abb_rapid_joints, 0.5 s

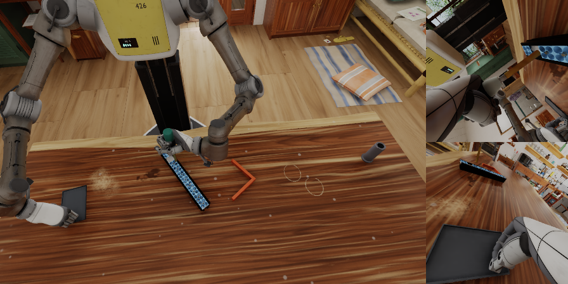R joints 36 42 -30 69 82 -74 -58, 652 -344 6, -10 -5 -99, 31 95 -8, 0, tips 19 44 122, 20 55 123, 7 48 72, -11 45 64. L joints 21 33 -24 105 122 -73 -161, 508 20 190, 34 -94 -3, 94 34 3, 0, tips 22 -64 115, 22 -41 73, 6 -40 72, -10 -37 66. Torso joints 765. Base. Camera 954 203 869, -56 4 -83, 11 99 -2
T_ROB_R: MoveAbsJ [35.7,41.6,-29.8,69.5,81.8,-73.9,-58.5], vmax, fine, tool0;
T_ROB_R: g_MoveTo 0.0;
T_ROB_R: Set_thumb [18.5,43.7,122.3];
T_ROB_R: Set_index [19.7,55.4,123.1];
T_ROB_R: Set_middle [7.3,47.8,71.9];
T_ROB_R: Set_ring [-11.0,45.0,63.7];
T_ROB_L: MoveAbsJ [21.3,32.5,-23.5,104.9,122.0,-72.8,-160.9], vmax, fine, tool0;
T_ROB_L: g_MoveTo 0.0;
T_ROB_L: Set_thumb [22.5,-64.0,115.5];
T_ROB_L: Set_index [21.8,-40.9,72.5];
T_ROB_L: Set_middle [6.4,-39.8,72.4];
T_ROB_L: Set_ring [-10.2,-37.2,65.8];
Set_torso [764.8];
Set_base [0.0,0.0,0.0];

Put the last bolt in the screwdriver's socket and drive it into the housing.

T_ROB_R: MoveAbsJ [35.3,41.5,-28.5,70.5,81.0,-75.1,-57.8], vmax, fine, tool0;
T_ROB_R: Set_thumb [18.4,47.3,120.3];
T_ROB_R: Set_index [19.8,52.1,121.5];
T_ROB_R: Set_middle [7.3,47.9,71.8];
T_ROB_R: Set_ring [-10.9,44.4,64.1];
T_ROB_L: MoveAbsJ [21.4,32.7,-23.6,105.3,121.9,-72.6,-160.4], vmax, fine, tool0;
T_ROB_L: Set_thumb [23.5,-71.1,110.9];
T_ROB_L: Set_index [21.6,-46.8,62.4];
T_ROB_L: Set_middle [6.7,-49.7,64.2];
T_ROB_L: Set_ring [-11.0,-45.1,59.6];
Set_base [0.1,-0.1,0.0];
